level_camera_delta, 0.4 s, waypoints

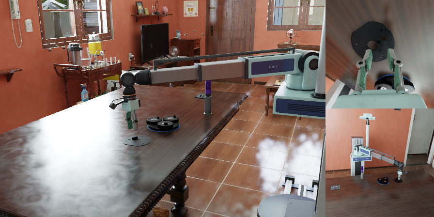R -155 514 1467, 6 100 -7, -62 9 78, 37. Base. Camera 578, -1 28 96, 100 2 0

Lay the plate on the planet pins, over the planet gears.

R507515494508506507501 B500500500
